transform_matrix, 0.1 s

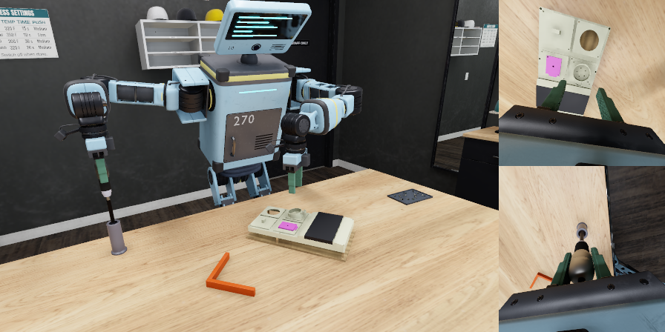R 275 -604 1017, 0 0 -100, -100 0 0, 34. L 453 -43 917, 0 0 -100, -58 81 0, 57. Base. Camera 1205 -585 1294, -85 42 -31, 46 89 -5
right matrix: -0.003 -1.000 0.002 0.275 -1.000 0.003 0.000 -0.604 0.000 -0.002 -1.000 1.017; gripper: 0.034
left matrix: -0.812 -0.583 0.001 0.453 -0.583 0.812 -0.001 -0.043 0.000 -0.002 -1.000 0.917; gripper: 0.057
base: 0.000 0.000 0.000

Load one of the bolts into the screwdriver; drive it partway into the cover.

right matrix: -0.004 -1.000 0.002 0.276 -1.000 0.004 0.000 -0.604 0.000 -0.002 -1.000 1.047; gripper: 0.000
left matrix: -0.812 -0.584 0.004 0.454 -0.584 0.812 -0.002 -0.043 -0.002 -0.004 -1.000 0.918
